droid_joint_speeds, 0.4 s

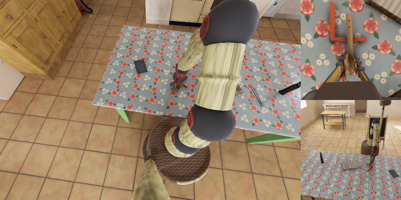R joints 22 7 35 116 -22 16 61, 423 -191 802, 8 -14 -99, -89 -46 -1, 16. Torso joints 155. Base. Camera 32 171 1623, 38 -13 -91, -31 -95 0

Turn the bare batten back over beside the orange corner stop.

[-0.05, 0.05, -0.02, -0.08, 0.03, 0.05, 0.03, 0.95, 0.000, 0.000, 0.000, 0.000]
